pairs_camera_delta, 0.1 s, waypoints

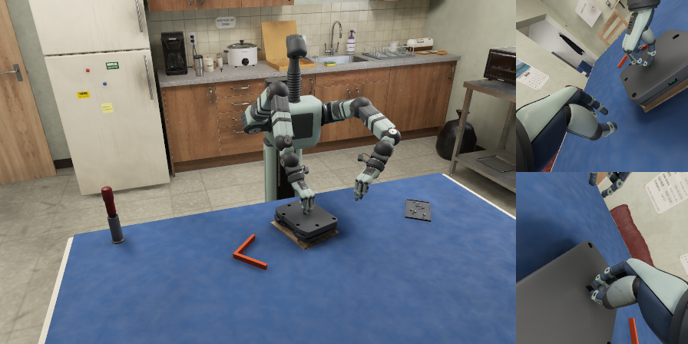R 185 147 1441, 0 95 32, 54 27 -79, 3, tips 13 31 104, 20 47 106, 6 47 105, -8 36 47. L 372 92 1394, -14 95 27, 66 -12 74, 9, tips 13 -24 105, 13 -54 105, 5 -36 62, -8 -34 55. Base. Camera 1615, -3 -90 -44

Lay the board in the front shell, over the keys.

R: position x=-2 y=+0 z=-1 grip=-3 thumb thumb_x=+1 thumb_y=+10 thumb_z=-4 index index_x=-1 index_y=-6 index_z=-2 middle middle_x=+0 middle_y=-5 middle_z=-3 ring ring_x=+0 ring_y=-1 ring_z=+1 | L: position x=-1 y=+0 z=+0 rotation rx=+0.0 ry=+0.1 rz=+0.0 grip=+1 thumb thumb_x=+0 thumb_y=-1 thumb_z=-1 index index_x=+0 index_y=+0 index_z=-1 middle middle_x=+1 middle_y=+0 middle_z=-1 ring ring_x=+0 ring_y=+0 ring_z=+0 | base forward=+0 left=+1 turn_left=+0.0
